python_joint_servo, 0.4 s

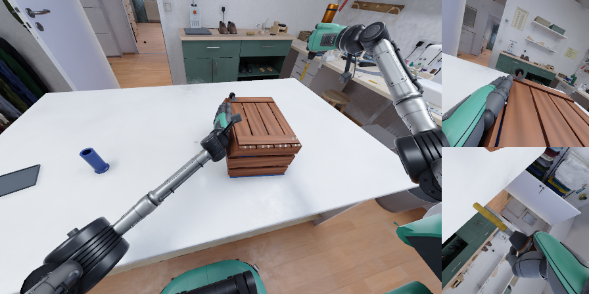R joints 73 56 -28 61 86 -38 -121, 745 -540 1114, 87 -49 -12, 47 87 -14, 0, tips 34 64 102, 20 39 66, 6 38 66, -9 34 62, -22 32 59. L joints 49 -1 -58 80 -17 -39 114, 603 -214 876, 35 -82 -46, -94 -29 -20, 28, tips 51 -106 73, 26 -144 96, 4 -154 102, -18 -145 98, -40 -123 85. Torso joints 197. Base. Head -14 37. Camera 162 -19 1243, 65 -19 -74, -23 -97 4
right.servo_j([1.267, 0.969, -0.487, 1.061, 1.493, -0.661, -2.110])
right.gripper.move(0.000)
right.move_thumb(0.034, 0.064, 0.102)
right.move_index(0.020, 0.039, 0.066)
right.move_middle(0.006, 0.038, 0.066)
right.move_ring(-0.009, 0.034, 0.062)
right.move_little(-0.022, 0.032, 0.059)
left.servo_j([0.853, -0.010, -1.019, 1.400, -0.304, -0.676, 1.984])
left.gripper.move(0.028)
left.move_thumb(0.051, -0.106, 0.073)
left.move_index(0.026, -0.144, 0.096)
left.move_middle(0.004, -0.154, 0.102)
left.move_ring(-0.018, -0.145, 0.098)
left.move_little(-0.040, -0.123, 0.085)
torso.move(0.197)
base.move(0.000, 0.000, 0.000)
head.move(-0.240, 0.652)

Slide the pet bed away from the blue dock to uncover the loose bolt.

right.servo_j([1.273, 0.967, -0.487, 1.053, 1.495, -0.668, -2.111])
right.move_thumb(0.034, 0.065, 0.102)
right.move_index(0.021, 0.047, 0.057)
right.move_middle(0.005, 0.048, 0.058)
right.move_ring(-0.011, 0.044, 0.055)
right.move_little(-0.021, 0.040, 0.049)
left.servo_j([0.892, -0.042, -1.081, 1.343, -0.369, -0.692, 2.091])
left.move_thumb(0.051, -0.105, 0.074)
left.move_index(0.026, -0.143, 0.097)
left.move_middle(0.004, -0.153, 0.102)
left.move_ring(-0.017, -0.144, 0.097)
